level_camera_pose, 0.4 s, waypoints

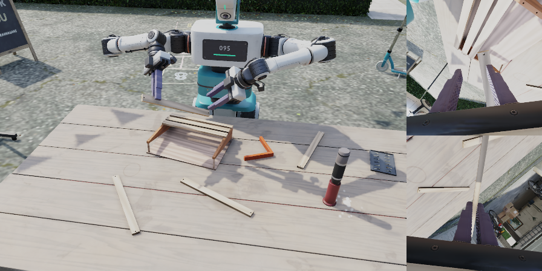R -175 579 1110, 4 62 -79, 60 -64 -47, 8. L 33 634 1189, -64 68 36, 9 53 -85, 48. Base. Camera 875, 0 56 83, 100 0 0
R456645528504562421560436453008 L508659547436568536509553415048 B500500500

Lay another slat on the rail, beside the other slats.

R468639528512561422570438463000 L508659546430561537513561422048
